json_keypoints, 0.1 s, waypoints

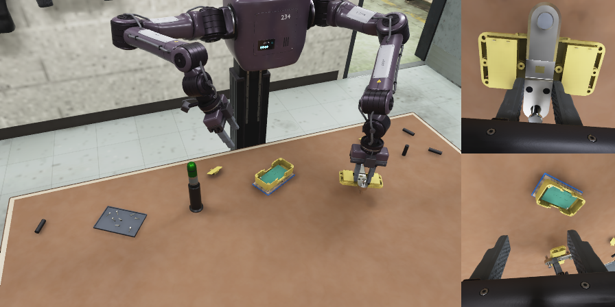R 454 -268 1028, 11 45 -89, -87 48 14, 68. L 600 148 848, 8 -4 -100, 48 88 0, 32. Base. Camera 1326 -548 1736, -72 23 -65, 31 95 -1
{"right": {"points": [440.8, -321.5, 1134.0, 492.0, -288.7, 1021.6, 415.8, -246.6, 1033.6]}, "left": {"points": [590.4, 153.2, 968.0, 612.4, 171.0, 848.5, 587.5, 125.5, 848.4]}, "base": [0.0, 0.0, 0.000]}

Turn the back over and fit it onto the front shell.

{"right": {"points": [418.4, -292.6, 1073.7, 470.0, -209.8, 991.2, 386.4, -188.2, 1007.3]}, "left": {"points": [574.1, 156.6, 1009.6, 590.2, 145.9, 890.7, 579.1, 129.3, 892.4]}, "base": [-0.1, -0.1, 0.000]}
